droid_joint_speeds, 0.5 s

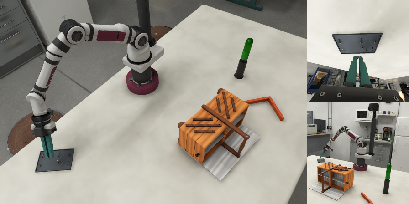R joints 101 54 83 46 39 -102, 3 -567 62, 38 -42 -82, 80 60 6, 6. Camera 645 -603 921, -44 45 -78, 77 64 -6

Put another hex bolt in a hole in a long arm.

[-0.34, -0.21, 0.15, 0.02, 0.08, 0.65, 0.96]
